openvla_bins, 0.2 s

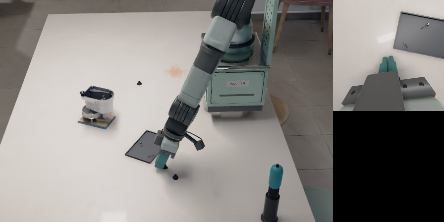R -20 166 1626, -32 75 57, 10 -57 81, 6. Camera 1091, -1 -82 -57

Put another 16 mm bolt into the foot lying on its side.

128 128 128 128 128 128 87
